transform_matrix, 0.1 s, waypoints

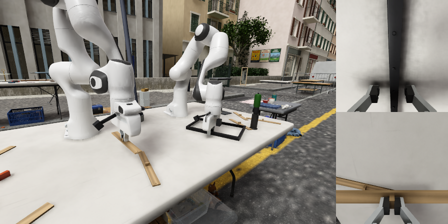R 446 -287 101, 0 -1 -100, -100 1 0, 7. L 480 217 19, 0 0 -100, -32 95 0, 42. Camera 1008 -523 355, -76 61 -25, 62 78 2
right matrix: -0.014 -1.000 0.003 0.446 -1.000 0.014 -0.005 -0.287 0.005 -0.003 -1.000 0.101; gripper: 0.007
left matrix: -0.947 -0.321 0.000 0.480 -0.321 0.947 0.002 0.217 -0.001 0.002 -1.000 0.019; gripper: 0.042

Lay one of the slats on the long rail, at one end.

right matrix: -0.019 -1.000 0.003 0.447 -1.000 0.019 -0.005 -0.286 0.005 -0.003 -1.000 0.100; gripper: 0.000
left matrix: -0.942 -0.336 0.000 0.479 -0.336 0.942 0.002 0.216 0.000 0.002 -1.000 0.018; gripper: 0.002
